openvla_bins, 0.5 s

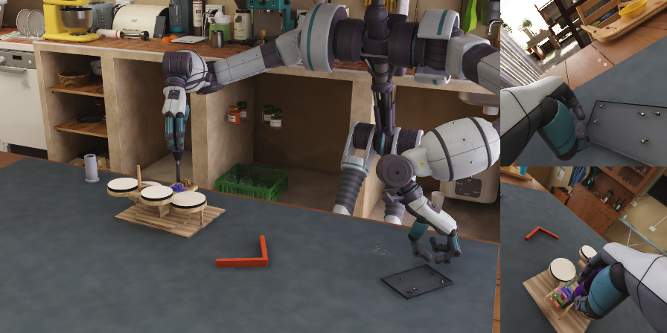R -219 -72 1774, 0 96 29, -11 29 -95, 24, tips 23 36 153, 34 79 154, 9 82 154. L 461 240 1472, 1 95 33, -93 -11 35, 0, tips 24 -45 133, 27 -72 136, 9 -54 93. Base. Camera 1547, 0 -93 -37

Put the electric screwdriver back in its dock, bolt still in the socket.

128 128 128 128 128 128 21 128 129 127 128 128 128 129 127 127 128 128 128 128 128 128 0 128 128 128 128 128 128 128 128 128 128 128 128
